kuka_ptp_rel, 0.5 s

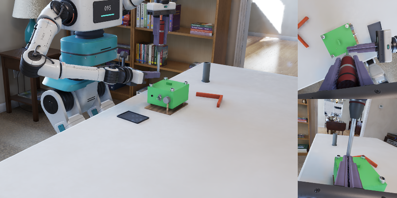R joints 37 56 -67 112 -32 20 -95, 433 -20 150, 29 95 -15, 96 -29 0, 1. L joints 118 8 -98 81 -62 91 -126, 439 -11 297, 0 0 -100, -29 -96 0, 34. Torso joints 336. Camera 1226 -1449 615, -47 81 -34, 86 51 3

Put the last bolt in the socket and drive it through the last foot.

R: PTP_REL {A1 -0.28, A2 -0.09, A3 0.29, A4 -0.10, A5 0.20, A6 0.20, A7 -0.28}
R: GRIP(0.1)
L: PTP_REL {A1 0.38, A2 -0.21, A3 0.37, A4 -0.61, A5 0.32, A6 0.63, A7 -0.18}
L: GRIP(0.0)
